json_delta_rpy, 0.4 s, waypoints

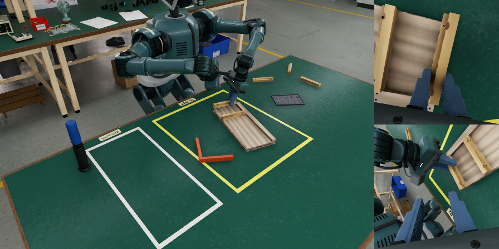R 462 -203 988, -21 74 -64, 47 -50 -73, 36. L 437 -53 808, -14 -22 -96, -89 46 3, 18. Base. Camera 1057 -1053 1535, -54 59 -60, 75 67 -1

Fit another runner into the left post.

{"right": {"position": {"x": 0.0, "y": 0.0, "z": -0.1}, "rotation": {"roll": 0.0, "pitch": 0.0, "yaw": -0.1}}, "left": {"position": {"x": 1.6, "y": 1.6, "z": -4.6}, "rotation": {"roll": -0.1, "pitch": -0.7, "yaw": 0.0}, "grip": 0.00}}
